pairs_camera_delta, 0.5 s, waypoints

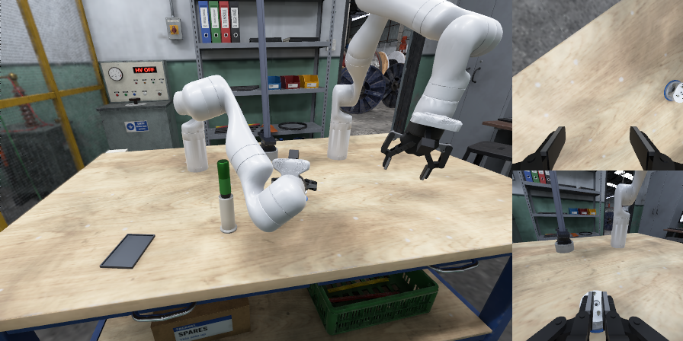R 122 32 725, 27 -10 96, 96 7 -27, 11. L 395 -3 634, -10 85 51, -89 -31 34, 82. Camera 415, -2 -91 -40

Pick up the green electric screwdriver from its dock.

R: position x=-25 y=-98 z=-60 rotation rx=-6.4 ry=-0.8 rz=+5.6 grip=+35 | L: position x=-55 y=+15 z=+29 rotation rx=+4.7 ry=+17.8 rz=+25.7
